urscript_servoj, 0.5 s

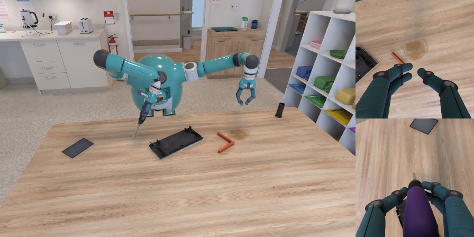R joints 150 44 -102 114 105 -95 -86, 439 -99 951, 24 -46 -86, -97 -3 -25, 24, tips 0 -20 144, 12 21 146, -12 22 146. L joints 100 108 -56 96 -73 104 92, 439 481 1000, 0 1 -100, 27 96 1, 10, tips 0 14 146, 12 -12 146, -12 -13 147. Torso joints 367. Base. Camera 1442 -44 1586, -83 12 -55, 14 99 0
servoj([2.6177, 0.7718, -1.7763, 1.9897, 1.8290, -1.6617, -1.4986]) # right
rq_move(206) # right
set_thumb([0.000, -0.020, 0.144]) # right
set_index([0.012, 0.021, 0.146]) # right
set_middle([-0.012, 0.022, 0.146]) # right
servoj([1.7515, 1.8916, -0.9731, 1.6756, -1.2681, 1.8075, 1.6022]) # left
rq_move(235) # left
set_thumb([0.000, 0.014, 0.146]) # left
set_index([0.012, -0.012, 0.146]) # left
set_middle([-0.012, -0.013, 0.147]) # left
set_torso([0.367])
set_base([0.000, 0.000, 0.0000])

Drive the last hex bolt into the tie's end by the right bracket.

servoj([2.5610, 0.7218, -1.5965, 1.8534, 1.8689, -1.5855, -1.8133]) # right
rq_move(235) # right
set_thumb([0.000, 0.007, 0.130]) # right
set_index([0.012, -0.001, 0.137]) # right
set_middle([-0.012, -0.002, 0.136]) # right
servoj([1.7512, 1.8923, -0.9733, 1.6758, -1.2677, 1.8066, 1.6017]) # left
rq_move(236) # left
set_thumb([0.000, 0.014, 0.145]) # left
set_index([0.012, -0.013, 0.146]) # left
set_middle([-0.012, -0.012, 0.147]) # left
